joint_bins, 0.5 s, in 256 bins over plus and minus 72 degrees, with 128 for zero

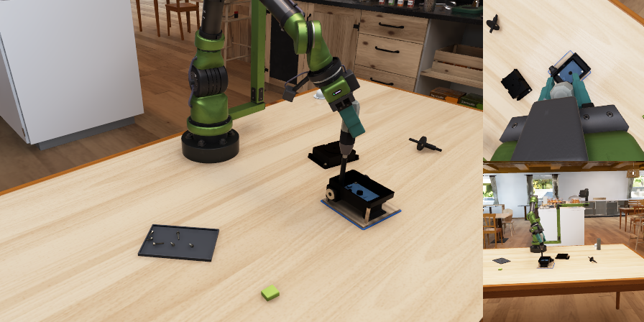R joints 12 9 9 112 21 52 -87, 431 65 201, 35 40 -85, 75 -66 0, 35. Camera 875 -647 553, -66 58 -48, 66 75 0

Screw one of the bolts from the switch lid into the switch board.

128 127 128 127 127 129 129 68
